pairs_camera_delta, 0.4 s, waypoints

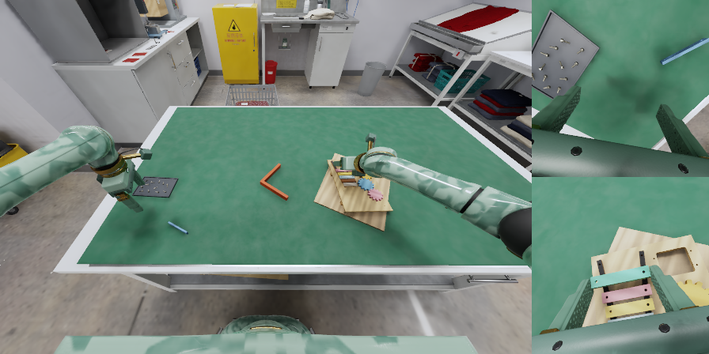R 324 -55 716, -1 -7 100, 100 -2 1, 73. L -403 57 564, 0 64 77, 36 71 -60, 97. Base. Head 0 50. Camera 579, 0 -65 -76

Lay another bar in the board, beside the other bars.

R: position x=-1 y=+9 z=+10 rotation rx=+0.5 ry=-0.2 rz=+0.2 grip=-10 | L: position x=+0 y=+0 z=+0 | base forward=+0 left=+0 turn_left=+0.0
